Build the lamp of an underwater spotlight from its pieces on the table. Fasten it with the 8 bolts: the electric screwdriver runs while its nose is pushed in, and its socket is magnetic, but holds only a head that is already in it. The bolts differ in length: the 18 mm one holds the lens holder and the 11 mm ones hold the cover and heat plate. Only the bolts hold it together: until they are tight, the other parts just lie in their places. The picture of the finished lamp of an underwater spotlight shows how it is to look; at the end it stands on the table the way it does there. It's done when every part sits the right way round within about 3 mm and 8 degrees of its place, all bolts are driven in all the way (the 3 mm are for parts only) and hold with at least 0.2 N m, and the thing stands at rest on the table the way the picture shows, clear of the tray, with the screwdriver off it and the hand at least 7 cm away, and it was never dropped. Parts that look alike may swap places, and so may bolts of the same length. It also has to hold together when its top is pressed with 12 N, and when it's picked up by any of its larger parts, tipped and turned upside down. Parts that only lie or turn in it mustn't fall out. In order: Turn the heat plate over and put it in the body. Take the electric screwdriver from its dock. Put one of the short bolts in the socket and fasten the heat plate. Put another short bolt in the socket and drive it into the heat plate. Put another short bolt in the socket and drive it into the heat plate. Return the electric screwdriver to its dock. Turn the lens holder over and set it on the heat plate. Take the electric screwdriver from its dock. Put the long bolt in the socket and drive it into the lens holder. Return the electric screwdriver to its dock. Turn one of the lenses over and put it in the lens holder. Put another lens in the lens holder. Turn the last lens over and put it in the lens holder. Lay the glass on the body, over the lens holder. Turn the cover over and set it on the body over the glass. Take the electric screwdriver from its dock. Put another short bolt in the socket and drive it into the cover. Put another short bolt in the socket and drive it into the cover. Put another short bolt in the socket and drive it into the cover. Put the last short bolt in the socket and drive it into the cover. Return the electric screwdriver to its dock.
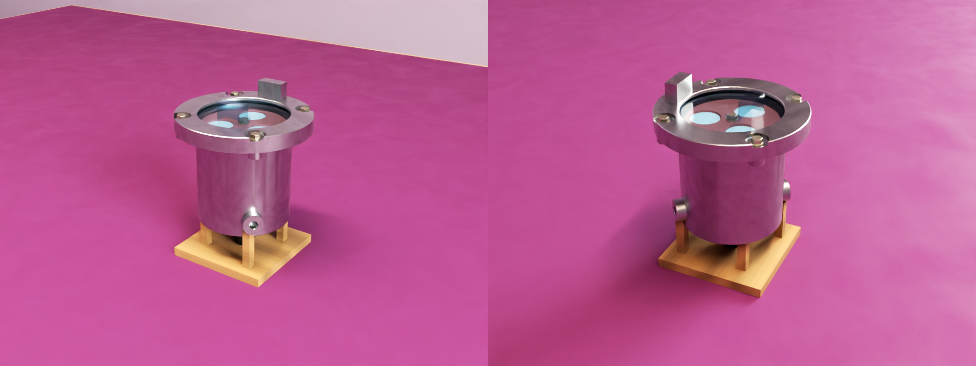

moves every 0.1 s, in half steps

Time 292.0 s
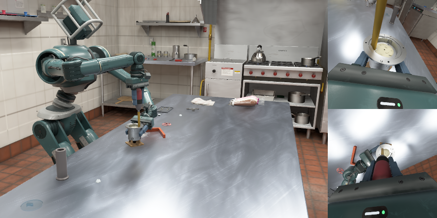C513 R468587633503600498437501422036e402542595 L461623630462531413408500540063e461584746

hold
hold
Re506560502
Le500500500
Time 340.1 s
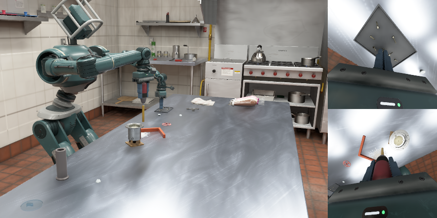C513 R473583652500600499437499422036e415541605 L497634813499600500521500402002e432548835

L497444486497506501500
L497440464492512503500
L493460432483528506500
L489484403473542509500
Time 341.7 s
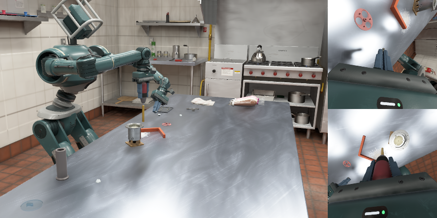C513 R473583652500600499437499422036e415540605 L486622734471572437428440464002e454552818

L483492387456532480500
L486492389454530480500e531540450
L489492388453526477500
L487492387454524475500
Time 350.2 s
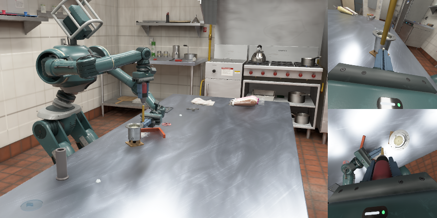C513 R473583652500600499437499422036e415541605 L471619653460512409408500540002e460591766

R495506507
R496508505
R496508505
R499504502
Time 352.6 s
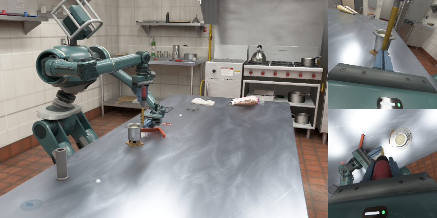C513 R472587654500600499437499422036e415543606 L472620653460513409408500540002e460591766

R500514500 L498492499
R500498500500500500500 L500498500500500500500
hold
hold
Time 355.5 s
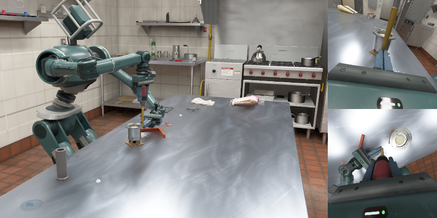C513 R472587653500600499437499422036e415543606 L472620653460513409408500540002e460591766

hold
hold
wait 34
L500498500500500500514
R499504502501500498500 L500498500500500500512
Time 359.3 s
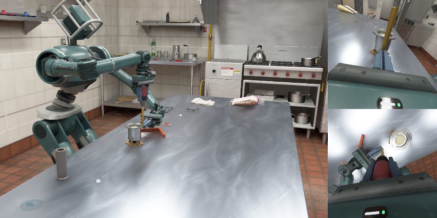C513 R472587653500600499437499422036e415543606 L472620653460513409408499540004e460590766

hold
hold
L499504502
hold
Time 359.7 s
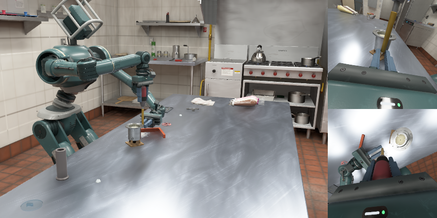C513 R472588654500600499437500422036e415543605 L472620653460513409408500540014e460590766

R500494500
R500480500
R498466499 L500502500500500500506
R490460487 L497500497
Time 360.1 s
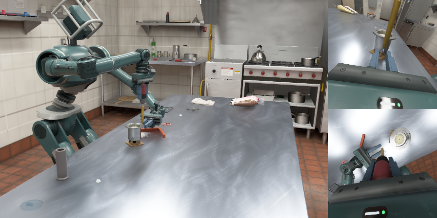C513 R472584654500600499437500422036e415542606 L472620653460513409408500540019e460590766

R481462473502500501500 L495498491503500499515
R467466452504500501500 L493498484505500498500
R458472438504500501500 L492498482508500497519
R460484443504500500500 L489498478509500495500
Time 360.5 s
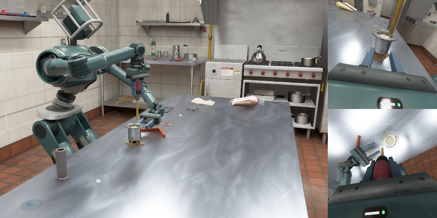C513 R466578645500600501437501422036e408540599 L470620650461517410408499540042e461589765

R470498458 L487496478509500495519
R483510478502500501500 L487498478509500495500
R492518493 L491498479510500497520
R497516501 L491498479510500497500
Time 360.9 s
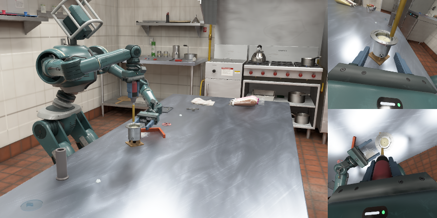C513 R461580639500600503437502422036e402541594 L468619645461525411408499540075e463586762

R500506500 L492498477509500495514
L487502473508500497500
L485506468505500498500
L480512458503500497500
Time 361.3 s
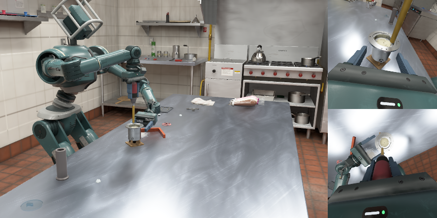C513 R462580639500600503437502422036e402542594 L465620639461530413408500540084e464583756

L479516451
L479516455
L485512468
L494506483
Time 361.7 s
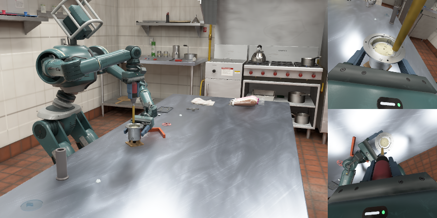C513 R462580639500600503437502422036e402542594 L461623630462530413408500540084e461585747

L498502495
hold
L499500502500500500460
L500500500500500500460
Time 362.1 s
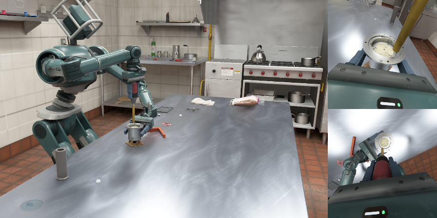C513 R462580639500600503437502422036e402542594 L461623630462530413408500540075e461585747

L500500500500500500460
L500500500500500500460
L498500499500500500460
L498500499500500500490
L498500499500500500490
L500500500500500500490
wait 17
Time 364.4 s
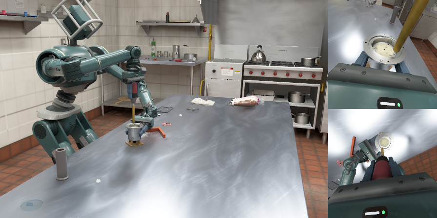C513 R462580639500600503437502422036e402542594 L461623630462530413408500540063e461585747

hold
hold
hold
hold
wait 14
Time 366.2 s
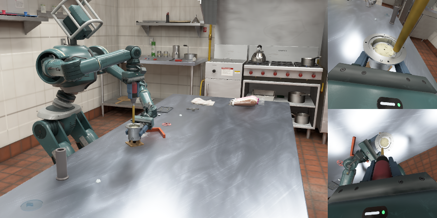C513 R462580639500600503437502422036e402542594 L461623630462530413408500540063e461585747

hold
hold
hold
hold
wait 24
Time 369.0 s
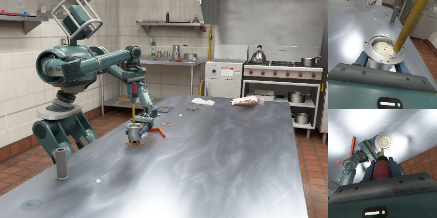C513 R462580639500600503437502422036e402542594 L461623630462530413408500540063e461585747

hold
hold
hold
hold
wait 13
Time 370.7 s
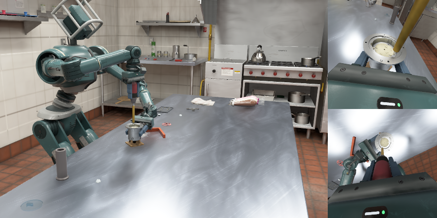C513 R462580639500600503437502422036e402542594 L461623630462530413408500540063e461585747

hold
hold
hold
hold
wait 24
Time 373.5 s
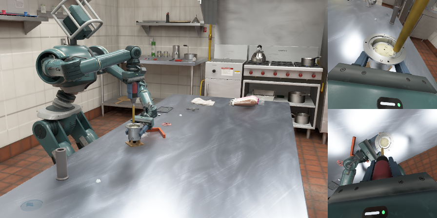C513 R462580639500600503437502422036e402542594 L461623630462530413408500540063e461585747

hold
hold
R500500500
R501504498
R503506499
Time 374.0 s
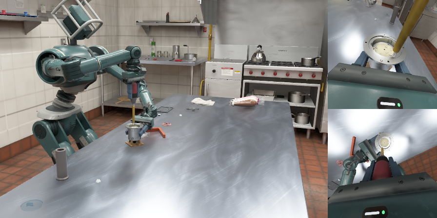C513 R462581639500600503437502422036e402542594 L461623630462530413408500540063e461585747

R503506499
R500504500
R499506502
R499504502
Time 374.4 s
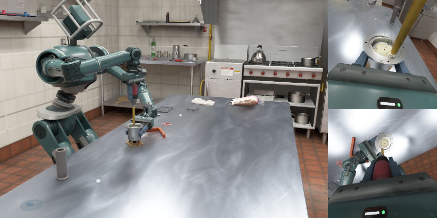C513 R462582639500600503437502422036e402543594 L461623630462530413408500540063e461585747

R500502500
R500502500
R500502500
R500502500
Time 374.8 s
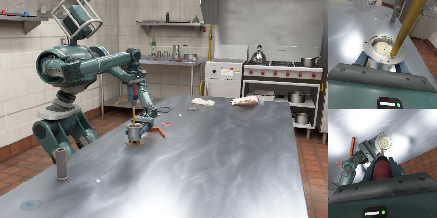C513 R462583639500600503437502422036e402543594 L461623630462530413408500540063e461585747

R500502500
R498502499
R500498500
hold
hold
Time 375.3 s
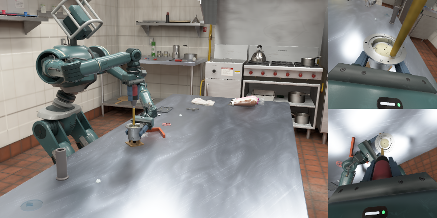C513 R462583639500600503437502422036e402543594 L461623630462530413408500540063e461585747

hold
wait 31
R501500498
R500500500
R497500501
